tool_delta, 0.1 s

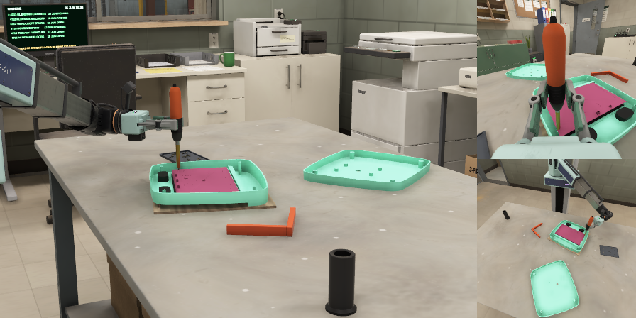R -167 323 1745, 96 -1 -28, -28 1 -96, 30. Base. Camera 473, 0 23 97, 100 1 0

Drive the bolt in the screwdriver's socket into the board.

R497499500500499500472 B500500500
